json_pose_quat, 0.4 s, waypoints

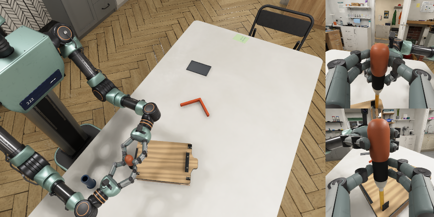R 636 -63 205, 19 98 0, 98 -19 1, 23, tips 0 -19 143, 12 21 146, -12 21 145. L 636 -53 253, 16 -99 -4, -99 -16 0, 27, tips 0 22 145, 12 -23 146, -12 -23 146. Base. Camera 949 -234 1088, -32 46 -83, 86 51 -5
{"right": {"position": [0.636, -0.063, 0.205], "rotation": [0.449, -0.542, -0.451, -0.548], "gripper": 0.023, "thumb": [0.000, -0.019, 0.143], "index": [0.012, 0.021, 0.146], "middle": [-0.012, 0.021, 0.145]}, "left": {"position": [0.636, -0.053, 0.253], "rotation": [0.448, 0.551, -0.468, 0.526], "gripper": 0.027, "thumb": [0.000, 0.022, 0.145], "index": [0.012, -0.023, 0.146], "middle": [-0.012, -0.023, 0.146]}, "base": [0.000, 0.000, 0.000]}

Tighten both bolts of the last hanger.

{"right": {"rotation": [0.465, -0.530, -0.466, -0.535], "gripper": 0.025, "thumb": [0.000, -0.021, 0.143], "index": [0.012, 0.023, 0.146], "middle": [-0.012, 0.023, 0.145]}, "left": {"position": [0.636, -0.053, 0.255], "rotation": [0.433, 0.565, -0.452, 0.538], "gripper": 0.013, "thumb": [0.000, -0.011, 0.129], "index": [0.012, 0.003, 0.136], "middle": [-0.012, 0.005, 0.134]}}
